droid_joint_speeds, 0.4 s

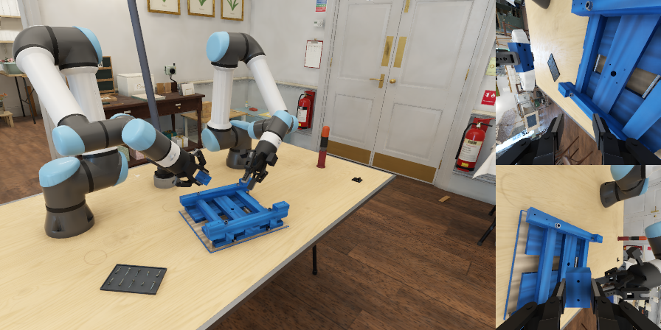R joints -1 -14 136 119 42 1, 384 -110 203, -3 74 -67, 7 67 74, 32. L joints 9 7 132 160 43 22, 465 42 166, 12 -76 -64, -2 64 -76, 42. Camera 1106 -685 624, -62 69 -38, 73 68 4

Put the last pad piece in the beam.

[0.17, 0.14, -0.01, 0.33, -0.09, 0.25, 0.73, 0.00, 0.00, 0.00, 0.00, 0.00, 0.00, 0.51]
